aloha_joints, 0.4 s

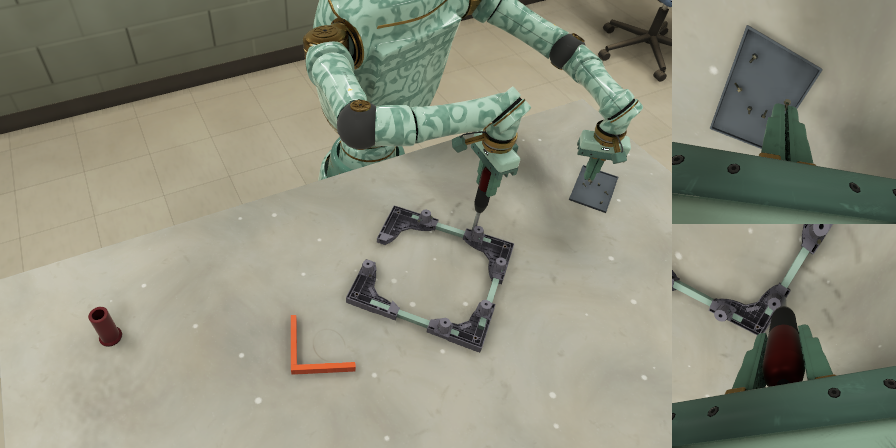R joints 109 32 -92 96 131 -109 27, 530 -130 182, 0 2 -100, -95 31 0, 32. L joints 77 29 -60 74 106 -122 -155, 607 221 61, 0 0 -100, -80 -60 0, 2. Torso joints 234. Base. Camera 1024 -966 1086, -51 42 -75, 63 78 0
[1.340, 0.510, -1.053, 1.287, 1.844, -2.121, -2.705, 0.01, 1.908, 0.551, -1.606, 1.671, 2.294, -1.907, 0.479, 0.29, 0.234, 0.000, 0.000, 0.000]

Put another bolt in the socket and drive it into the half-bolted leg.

[1.348, 0.510, -1.055, 1.289, 1.855, -2.131, -2.696, 0.00, 1.911, 0.547, -1.611, 1.669, 2.295, -1.913, 0.483, 0.00, 0.234, 0.000, 0.000, 0.000]
